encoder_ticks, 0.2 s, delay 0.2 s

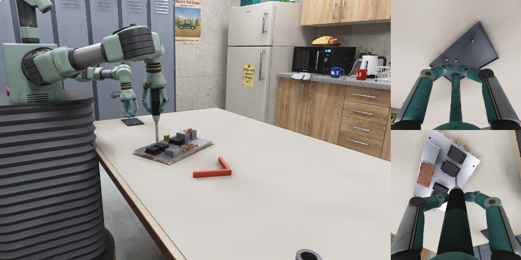R joints 110 51 -104 119 -112 101 102, 437 -238 179, 5 2 -100, -39 92 -1, 26, tips 0 -22 145, 21 13 146, -14 9 145. L joints 70 52 -74 109 -137 106 99, 481 259 48, 8 -7 -99, 21 98 -5, 8, tips 0 12 146, 11 -6 147, -10 -6 147. Torso joints 285. Base. Camera -10 -1335 421, 48 83 -27, 87 -50 1
3304,2630,865,3400,778,3197,3204,26,0,-22,145,21,13,146,-14,9,145,2840,2640,1208,3292,488,3257,3178,8,0,12,146,11,-6,147,-10,-6,147,285,0,0,2048

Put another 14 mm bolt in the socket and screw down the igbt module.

3305,2629,866,3400,779,3199,3204,12,0,7,128,-14,-9,119,19,-11,116,2827,2638,1210,3286,485,3246,3185,8,0,12,146,11,-6,146,-10,-6,146,286,0,0,2048
